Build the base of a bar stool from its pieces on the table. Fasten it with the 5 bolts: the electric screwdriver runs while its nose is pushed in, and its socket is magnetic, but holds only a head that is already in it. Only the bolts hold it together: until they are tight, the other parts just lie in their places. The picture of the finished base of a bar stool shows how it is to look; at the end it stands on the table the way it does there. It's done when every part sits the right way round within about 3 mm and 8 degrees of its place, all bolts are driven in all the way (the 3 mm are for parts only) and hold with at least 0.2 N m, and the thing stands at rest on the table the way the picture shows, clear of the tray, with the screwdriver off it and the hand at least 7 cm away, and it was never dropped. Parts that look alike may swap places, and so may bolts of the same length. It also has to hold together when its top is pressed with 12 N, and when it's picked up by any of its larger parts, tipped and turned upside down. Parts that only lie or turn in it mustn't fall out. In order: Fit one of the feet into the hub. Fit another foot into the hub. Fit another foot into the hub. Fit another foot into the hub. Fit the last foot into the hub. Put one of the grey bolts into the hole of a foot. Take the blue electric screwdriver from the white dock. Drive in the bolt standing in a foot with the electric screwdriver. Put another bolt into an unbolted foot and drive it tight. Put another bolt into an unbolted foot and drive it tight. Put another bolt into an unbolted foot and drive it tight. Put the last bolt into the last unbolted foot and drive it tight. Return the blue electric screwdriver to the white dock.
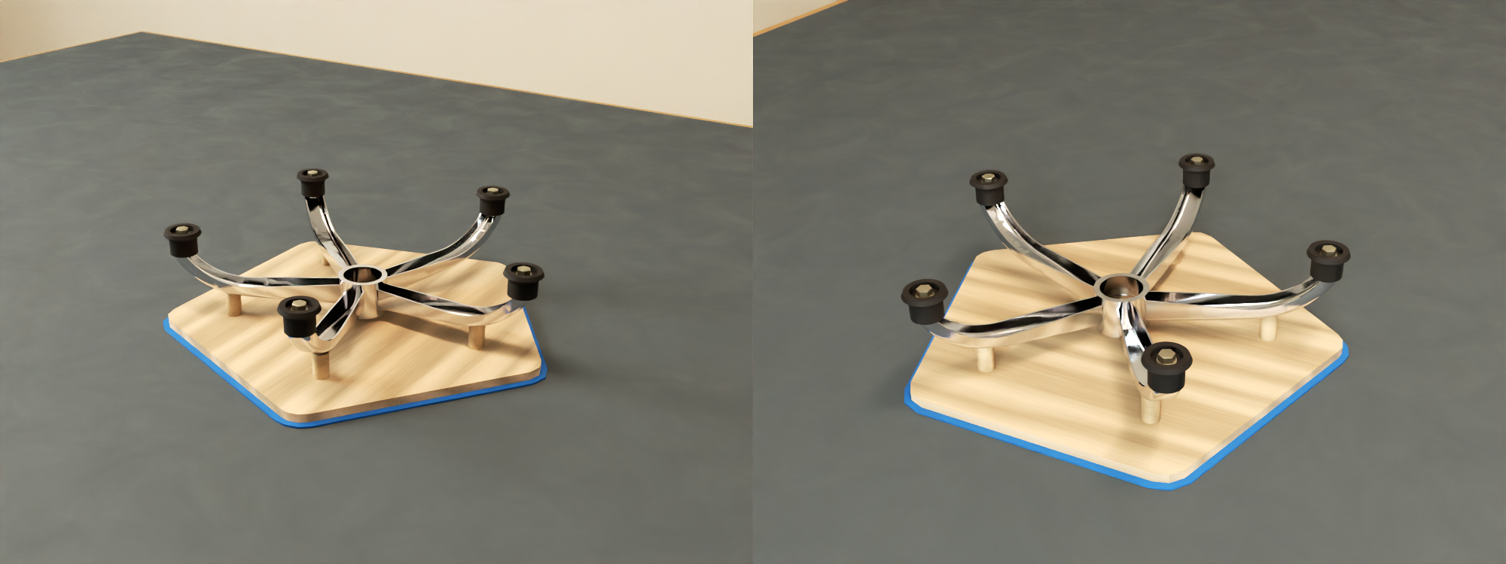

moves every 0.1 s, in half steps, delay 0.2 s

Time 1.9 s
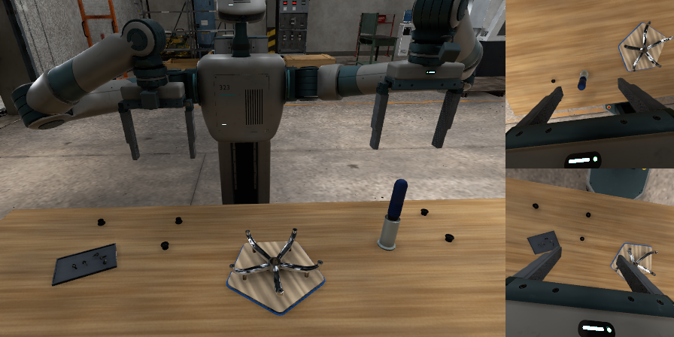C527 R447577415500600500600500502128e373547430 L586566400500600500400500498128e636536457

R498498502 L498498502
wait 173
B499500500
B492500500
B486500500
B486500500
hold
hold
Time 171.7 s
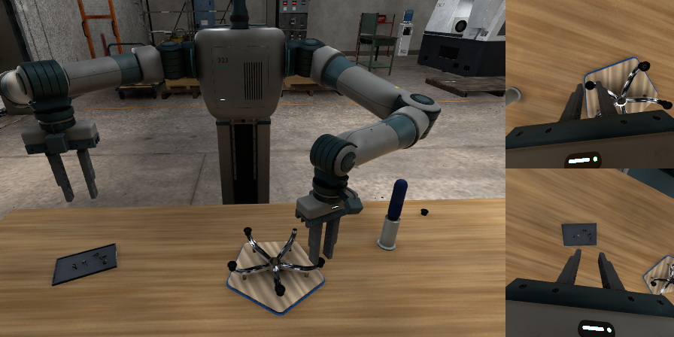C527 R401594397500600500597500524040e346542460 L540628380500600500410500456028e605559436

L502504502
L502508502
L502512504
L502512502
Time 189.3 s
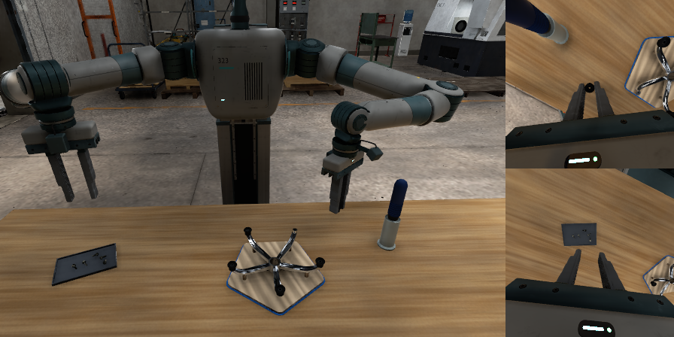C527 R401594397500600500597500524040e346542460 L556624421500600500428500431022e630559456

L412506463498496502500
L428512473
L438518479500496502500
L450518483
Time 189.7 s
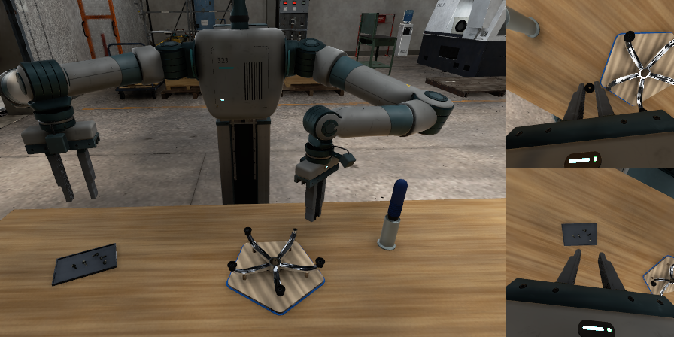C527 R401594397500600500597500524040e346542460 L539624413500600500430500429022e616561444

L460516490
L474512494
hold
hold
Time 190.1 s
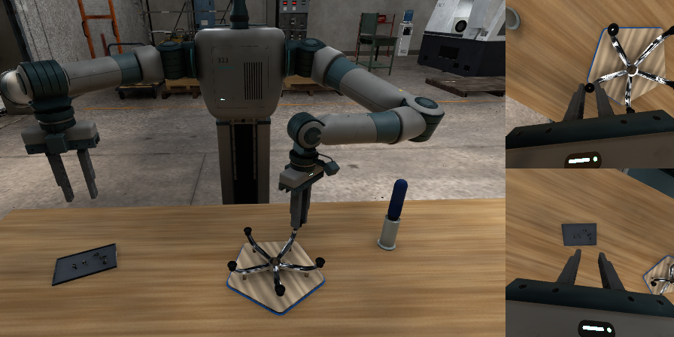C527 R401594397500600500597500524040e346542460 L530628410499600501431500428022e610564440

hold
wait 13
L500500504
L500504506
L500506506
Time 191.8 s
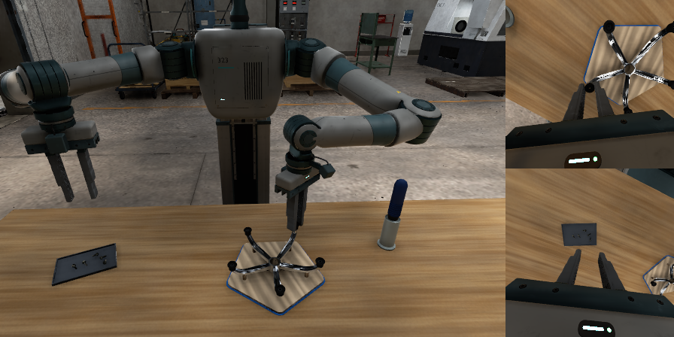C527 R401594397500600500597500524040e346542460 L529628410499600500431500428022e609564440

L500506504
L500506502
L502506500
L502508500
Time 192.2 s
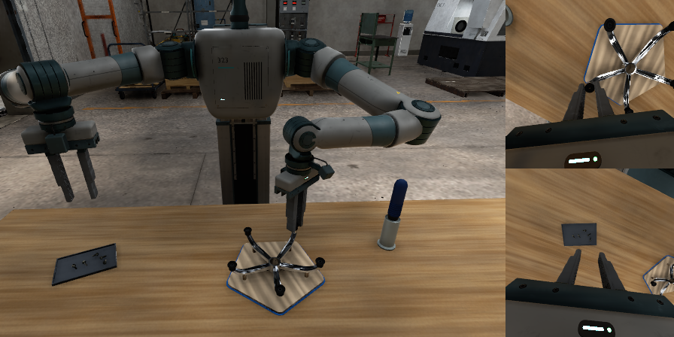C527 R401594397500600500597500524040e346542460 L529629410499600500431500428022e609565440

L504508502
L502508502
hold
hold
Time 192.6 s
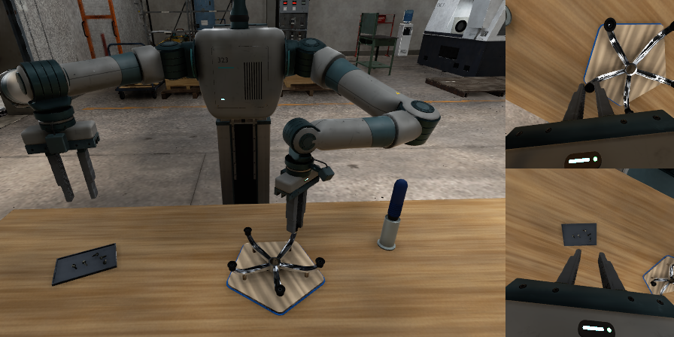C527 R401594397500600500597500524040e346542460 L529630410499600500431500428022e609565440

L502506502
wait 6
L502506502
hold
hold
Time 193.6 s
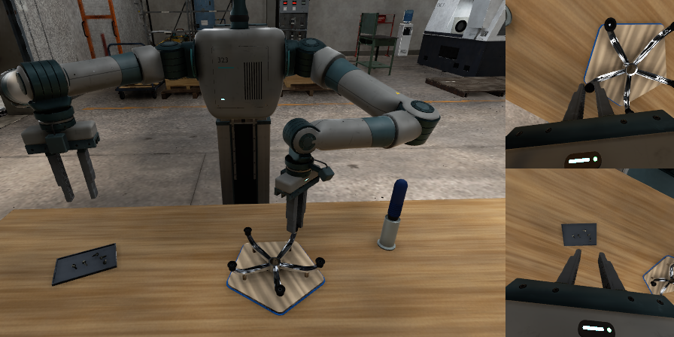C527 R401594397500600500597500524040e346542460 L529630410499600500431500428022e609565440

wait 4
L502500502
L502492504
hold
hold
hold
L502500502
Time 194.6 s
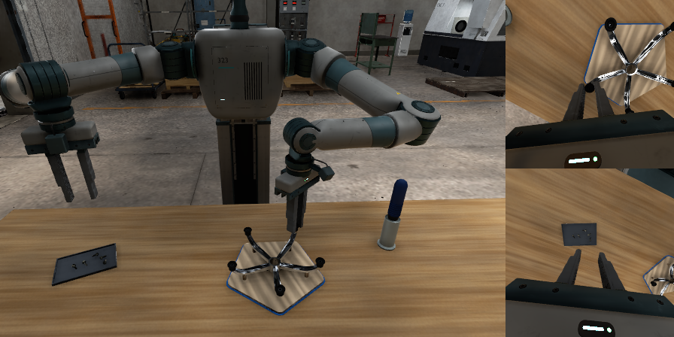C527 R401594397500600500597500524040e346542460 L530629410499600500431500428022e609565440

L502504500
L502506500
L502506500
L502506502
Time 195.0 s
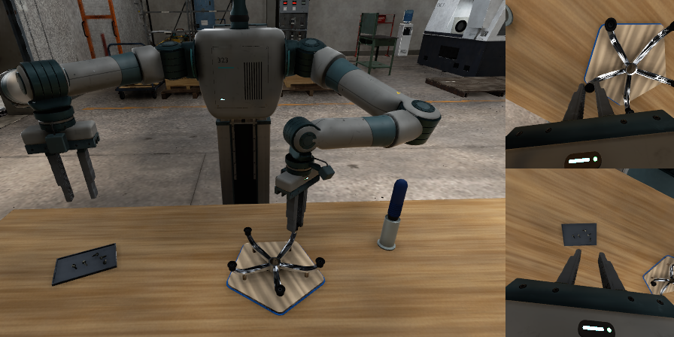C527 R401594397500600500597500524040e346542460 L530630410499600500431500428022e609565440

hold
hold
hold
hold
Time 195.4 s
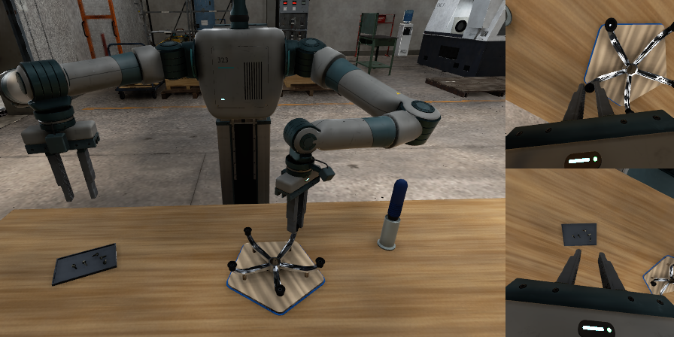C527 R401594397500600500597500524040e346542460 L530630410499600500431499428022e609565440

hold
hold
hold
hold
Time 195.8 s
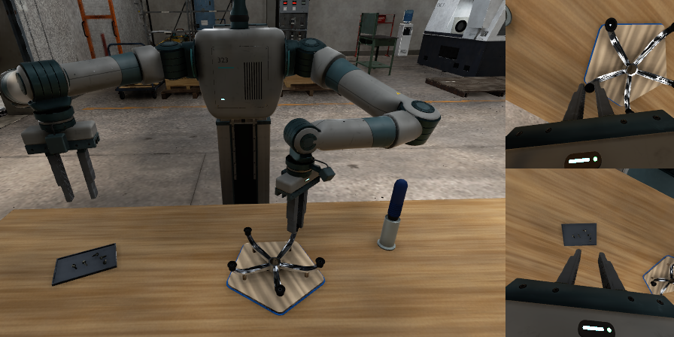C527 R401594397500600500597500524040e346542460 L530630410499600500431500428022e609565440

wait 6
L502504502
hold
hold
L500496502
L500490502
L500488502
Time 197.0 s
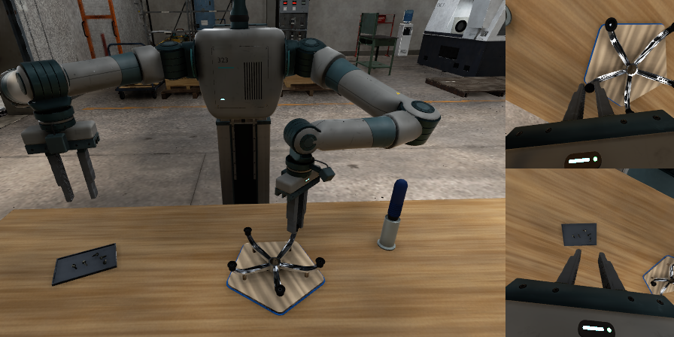C527 R401594397500600500597500524040e346542460 L530630410499600500431500428022e609565440

hold
hold
L502500500
L502504500
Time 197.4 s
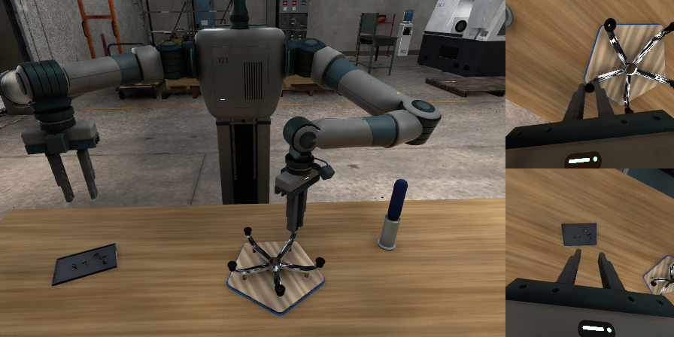C527 R401594397500600500597500524040e346542460 L529629410499600500431500428022e609565440

L502506500
L500508502
L500508502
hold
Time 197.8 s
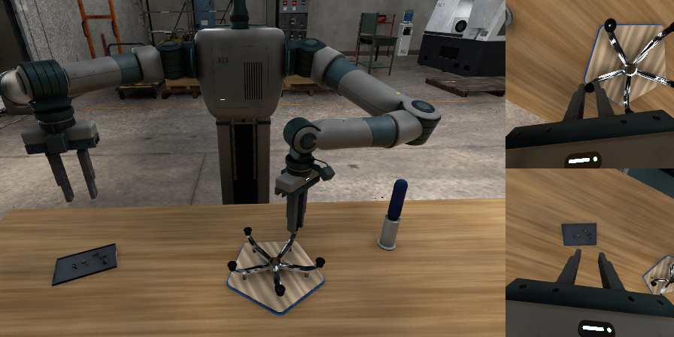C527 R401594397500600500597500524040e346542460 L530630410499600500431500428022e609565440

hold
L500506502500500500500
hold
hold
hold
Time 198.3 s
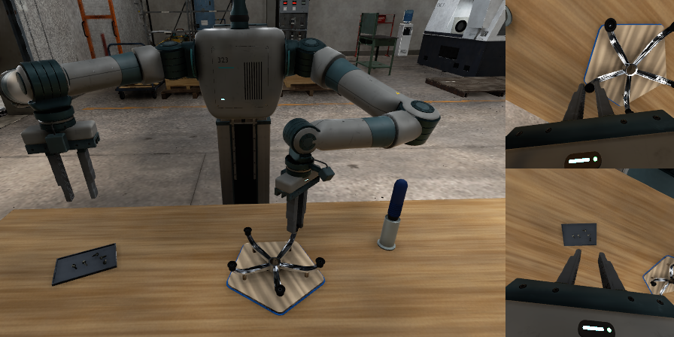C527 R401594397500600500597500524040e346542460 L530630410500600500431500428022e609565440

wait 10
L500500502
L500494504
L500490506
hold
hold
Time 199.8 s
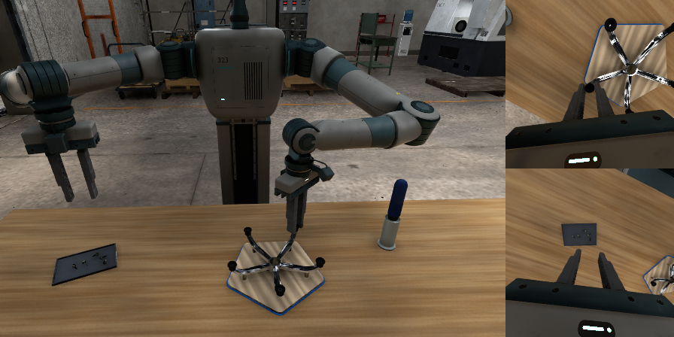C527 R401594397500600500597500524040e346542460 L529630410500600500431500428022e609565440

L502500502
hold
L502506500
L502506500
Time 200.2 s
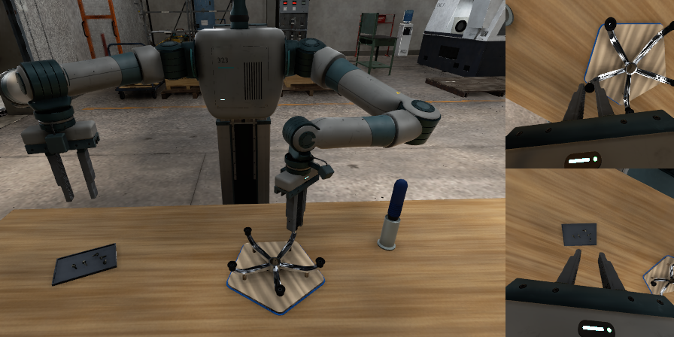C527 R401594397500600500597500524040e346542460 L529629411500600500431500428022e609565440

L502508502
L500506502
hold
hold
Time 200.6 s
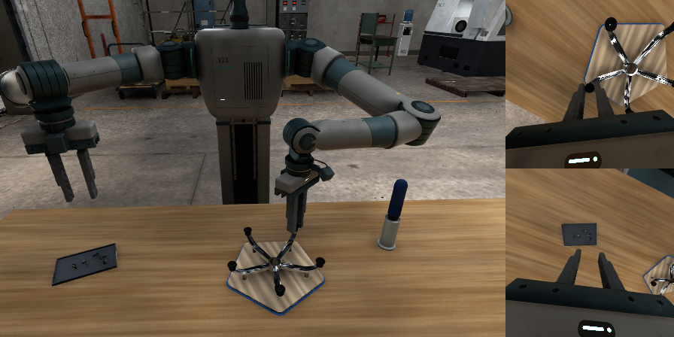C527 R401594397500600500597500524040e346542460 L530630410500600500431500428022e609565440

hold
hold
L502504502
hold
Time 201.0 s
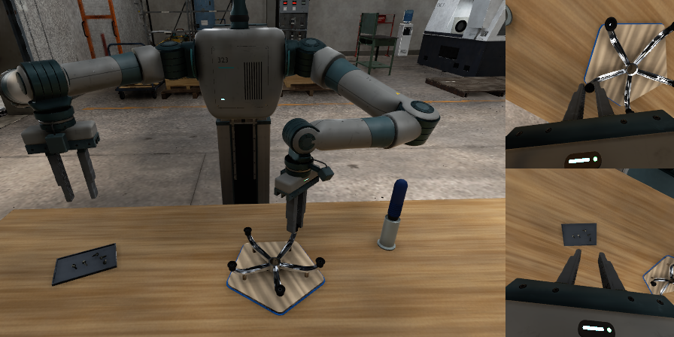C527 R401594397500600500597500524040e346542460 L529630410500600500431500428022e609565440

hold
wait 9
L502502502
L502492502
L502484502
